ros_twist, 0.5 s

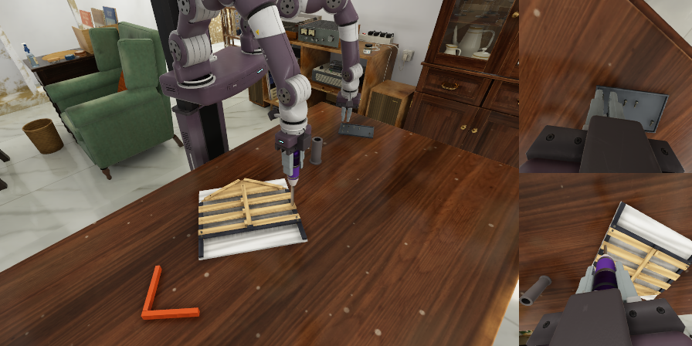R 479 -283 938, 2 -1 -100, -22 -97 0, 35. L 448 319 802, -2 16 -99, 99 16 0, 12. Base. Camera 753 -846 1423, -44 64 -63, 84 53 -5

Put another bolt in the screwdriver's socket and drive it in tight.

right_twist: {linear: {x: 0.000, y: 0.000, z: -0.007}, angular: {x: 0.00, y: 0.00, z: 0.00}}
right_gripper: {position: 0.000}
left_twist: {linear: {x: -0.001, y: -0.001, z: -0.045}, angular: {x: 0.01, y: 0.00, z: 0.02}}
left_gripper: {position: 0.009}
cmd_vel: {linear: {x: 0.000, y: 0.000}, angular: {z: 0.000}}
